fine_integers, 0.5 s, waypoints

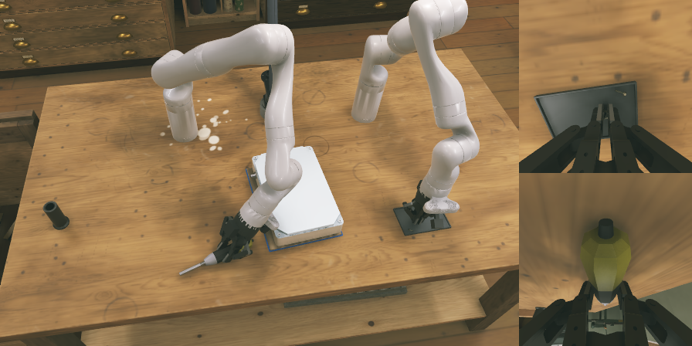R 563 -229 28, 18 -54 -82, 94 34 -1, 32. L 538 351 33, 0 -1 -100, -11 -99 1, 6. Camera 1148 -214 1131, -61 8 -79, 14 99 0
56306,-22865,2818,14948,21365,-4866,3245,53842,35062,3321,31299,-1666,-8,615

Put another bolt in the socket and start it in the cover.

56336,-22873,2725,14966,21377,-4855,11,53447,36532,3921,30472,-7418,-6,0
